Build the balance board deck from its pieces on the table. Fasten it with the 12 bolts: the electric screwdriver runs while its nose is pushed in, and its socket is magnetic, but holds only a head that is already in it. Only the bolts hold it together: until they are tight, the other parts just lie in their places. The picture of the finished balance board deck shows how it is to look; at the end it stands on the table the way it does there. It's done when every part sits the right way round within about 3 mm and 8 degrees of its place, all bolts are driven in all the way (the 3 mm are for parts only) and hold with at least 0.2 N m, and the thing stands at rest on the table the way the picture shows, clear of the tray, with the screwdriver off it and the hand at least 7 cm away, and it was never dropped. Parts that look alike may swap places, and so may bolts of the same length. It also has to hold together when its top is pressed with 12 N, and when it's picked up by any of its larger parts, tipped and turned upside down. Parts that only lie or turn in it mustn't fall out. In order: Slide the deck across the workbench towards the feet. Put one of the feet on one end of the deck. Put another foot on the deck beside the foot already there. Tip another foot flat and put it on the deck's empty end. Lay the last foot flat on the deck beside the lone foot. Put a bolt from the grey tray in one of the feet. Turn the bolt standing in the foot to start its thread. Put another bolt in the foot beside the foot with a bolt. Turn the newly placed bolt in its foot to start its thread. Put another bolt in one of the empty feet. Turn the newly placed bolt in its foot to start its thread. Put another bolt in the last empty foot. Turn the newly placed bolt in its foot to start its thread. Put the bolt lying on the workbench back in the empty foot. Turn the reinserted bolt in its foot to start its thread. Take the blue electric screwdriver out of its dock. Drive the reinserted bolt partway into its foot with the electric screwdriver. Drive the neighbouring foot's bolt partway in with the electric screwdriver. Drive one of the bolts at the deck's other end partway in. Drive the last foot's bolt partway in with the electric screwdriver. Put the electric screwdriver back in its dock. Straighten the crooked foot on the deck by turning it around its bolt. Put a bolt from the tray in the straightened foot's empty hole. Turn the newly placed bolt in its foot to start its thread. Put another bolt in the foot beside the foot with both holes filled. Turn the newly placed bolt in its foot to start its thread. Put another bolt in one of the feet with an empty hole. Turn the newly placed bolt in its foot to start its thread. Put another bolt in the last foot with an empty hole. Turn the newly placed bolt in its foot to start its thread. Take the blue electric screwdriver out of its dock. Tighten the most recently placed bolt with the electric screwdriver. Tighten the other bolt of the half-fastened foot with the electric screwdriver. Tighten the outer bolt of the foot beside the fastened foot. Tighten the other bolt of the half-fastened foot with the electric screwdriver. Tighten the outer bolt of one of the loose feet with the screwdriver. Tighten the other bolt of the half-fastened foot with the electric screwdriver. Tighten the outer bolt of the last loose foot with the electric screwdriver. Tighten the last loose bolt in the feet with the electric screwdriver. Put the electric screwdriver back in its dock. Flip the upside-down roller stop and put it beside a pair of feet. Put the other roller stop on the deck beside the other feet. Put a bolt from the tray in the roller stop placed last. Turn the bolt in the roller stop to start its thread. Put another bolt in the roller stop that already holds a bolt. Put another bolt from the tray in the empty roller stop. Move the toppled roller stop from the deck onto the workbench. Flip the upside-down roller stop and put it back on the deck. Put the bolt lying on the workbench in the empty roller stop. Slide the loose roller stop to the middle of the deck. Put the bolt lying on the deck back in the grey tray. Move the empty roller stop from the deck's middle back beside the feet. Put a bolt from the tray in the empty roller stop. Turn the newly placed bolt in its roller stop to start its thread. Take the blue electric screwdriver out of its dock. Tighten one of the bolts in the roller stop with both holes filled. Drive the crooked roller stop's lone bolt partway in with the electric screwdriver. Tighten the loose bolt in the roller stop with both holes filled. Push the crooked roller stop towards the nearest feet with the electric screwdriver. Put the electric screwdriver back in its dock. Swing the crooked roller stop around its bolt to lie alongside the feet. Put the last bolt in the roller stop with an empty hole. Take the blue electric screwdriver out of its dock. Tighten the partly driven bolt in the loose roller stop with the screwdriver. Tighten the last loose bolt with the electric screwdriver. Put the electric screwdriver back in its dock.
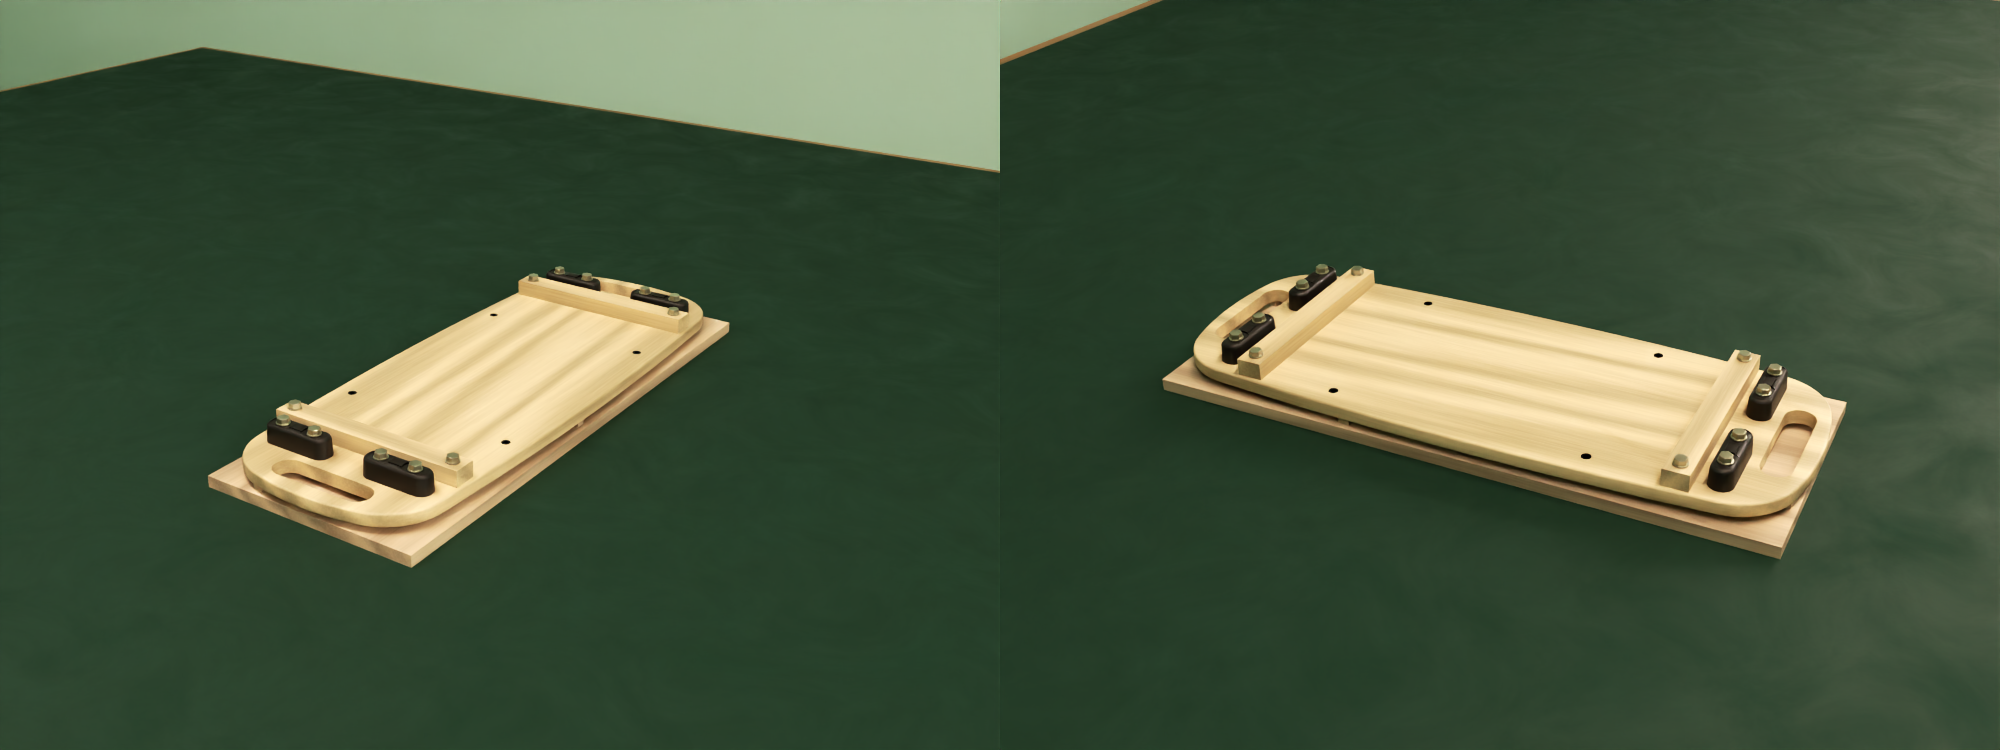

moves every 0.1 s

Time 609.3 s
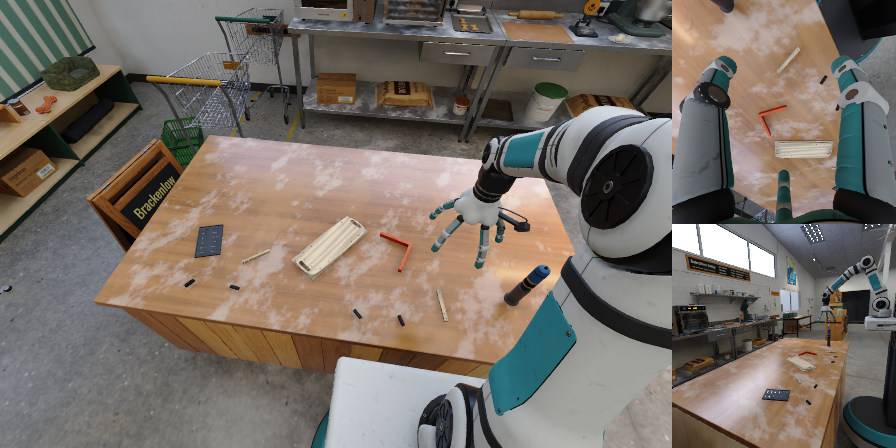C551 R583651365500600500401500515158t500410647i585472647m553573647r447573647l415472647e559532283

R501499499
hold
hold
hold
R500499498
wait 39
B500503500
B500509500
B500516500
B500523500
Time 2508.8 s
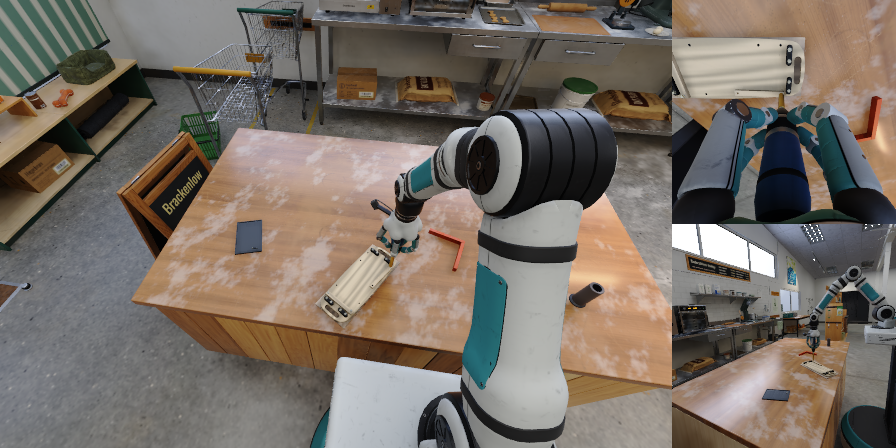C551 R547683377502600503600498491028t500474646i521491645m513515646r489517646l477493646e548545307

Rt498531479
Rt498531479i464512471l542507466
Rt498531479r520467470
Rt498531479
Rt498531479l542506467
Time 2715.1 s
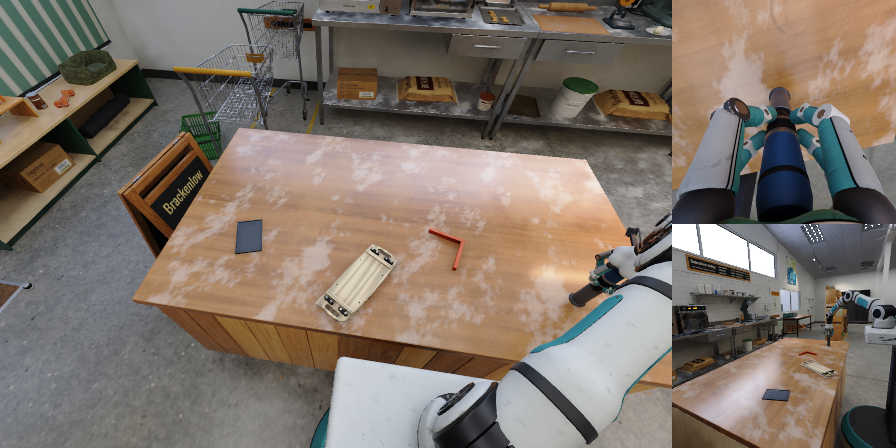C551 R695690351506600501522500403035t500472646i523493646m513519646r485521647l472493646e617579299

Rt500489501i513495500m510512500r492512499l490494500
R498500499t500488501i513495500m510512500r491513500l488494500
Rt500489500i512496500m508511500r493510500l489496500
Rt500493500i508497500l494498500
R499500499t500498500
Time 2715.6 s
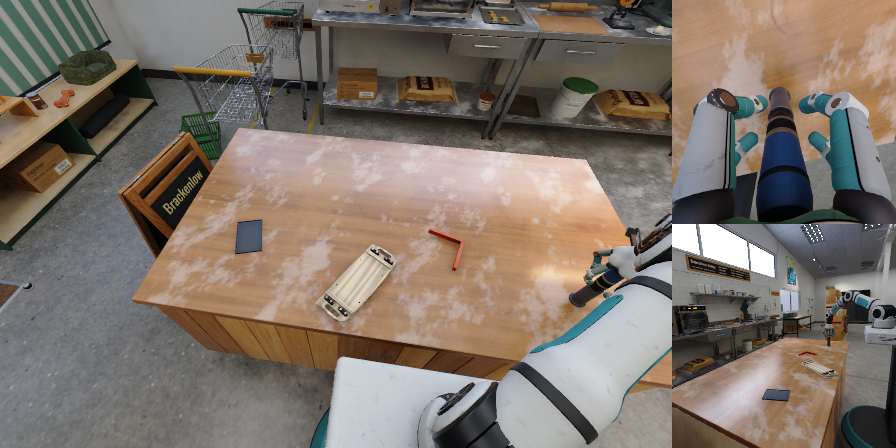C551 R695690351506600502522500403070t500456646i540487646m525534647r475534646l459487646e617579299

hold
R499495499
R499480500
R499465500
R499459500
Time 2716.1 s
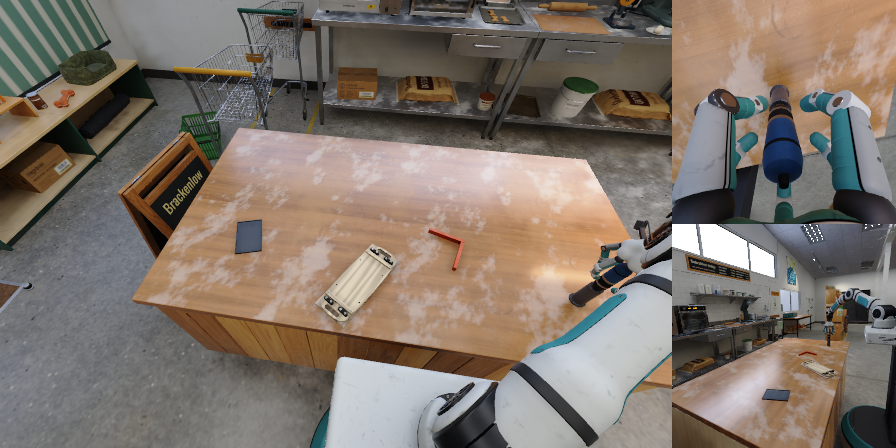C551 R695680351506600502522500403070t500457647i541487646m525535647r475535646l459486646e615575298

R499459500
R499460500
R499461499
R499464499
R499470499
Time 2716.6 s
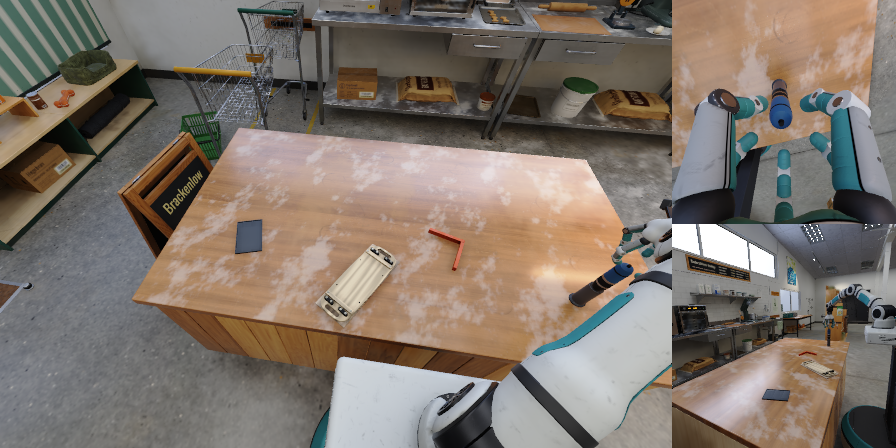C551 R695660351506600502522500403070t500457647i541487646m525535647r475535646l459486646e611567296

R499479499
R499488499
hold
hold
hold
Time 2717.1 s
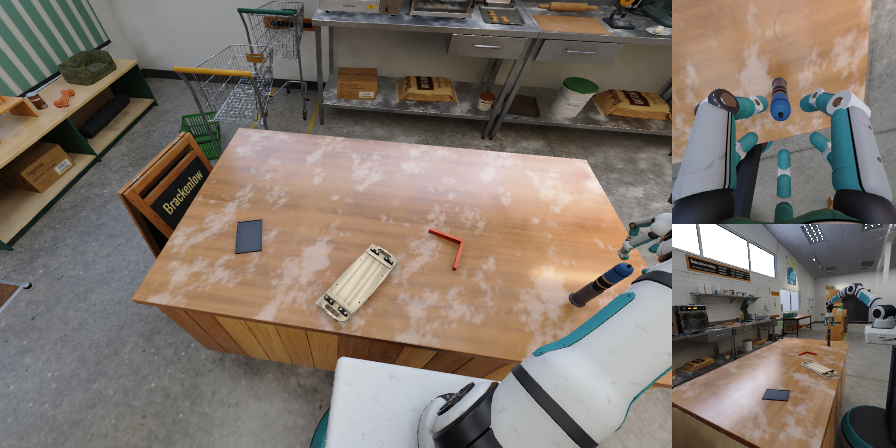C551 R695656351506600502522500403070t500457647i541487646m525535647r475535646l459486646e610565295

hold
hold
hold
hold
hold
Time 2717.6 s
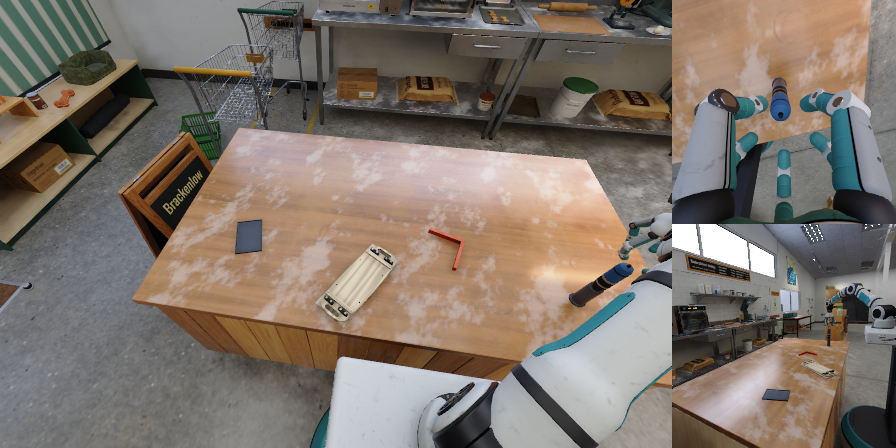C551 R695656351506600502522500403070t500457647i541487646m525535647r475535646l459486646e610565295

done
